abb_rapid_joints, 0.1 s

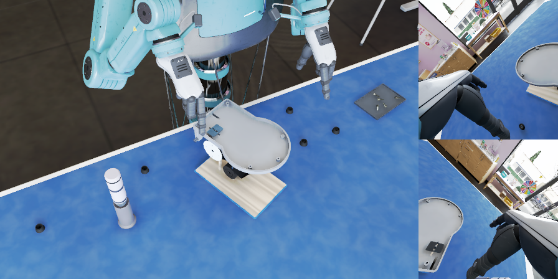R joints 23 26 -7 139 25 -115 26, 402 -248 323, 0 0 -100, 100 0 0, 72, tips 15 -12 123, 15 105 124, 6 44 74. L joints 23 1 -33 130 -10 -114 28, 401 83 281, 0 0 -100, -100 0 0, 72, tips 15 12 123, 16 -105 124, 6 -44 75. Torso joints 405. Base. Camera 963 -477 980, -56 28 -78, 44 90 0
T_ROB_R: MoveAbsJ [23.4,26.0,-7.2,139.0,24.8,-114.9,26.5], vmax, fine, tool0;
T_ROB_R: g_MoveTo 71.9;
T_ROB_R: Set_thumb [15.1,-12.3,123.0];
T_ROB_R: Set_index [15.2,105.4,123.7];
T_ROB_R: Set_middle [6.1,43.9,73.9];
T_ROB_L: MoveAbsJ [22.6,0.6,-33.4,129.6,-10.2,-113.8,28.1], vmax, fine, tool0;
T_ROB_L: g_MoveTo 72.0;
T_ROB_L: Set_thumb [15.2,12.3,123.0];
T_ROB_L: Set_index [15.7,-105.5,123.8];
T_ROB_L: Set_middle [6.1,-43.8,74.7];
Set_torso [404.7];
Set_base [0.0,0.0,0.0];

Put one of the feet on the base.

T_ROB_R: g_MoveTo 71.5;
T_ROB_R: Set_thumb [15.0,-11.9,123.1];
T_ROB_R: Set_index [15.1,105.7,124.2];
T_ROB_R: Set_middle [6.4,43.3,74.7];
T_ROB_L: MoveAbsJ [22.4,0.6,-33.4,129.5,-10.2,-113.6,28.1], vmax, fine, tool0;
T_ROB_L: g_MoveTo 70.0;
T_ROB_L: Set_thumb [15.2,10.3,124.0];
T_ROB_L: Set_index [15.7,-103.5,124.8];
T_ROB_L: Set_middle [6.3,-43.6,74.6];
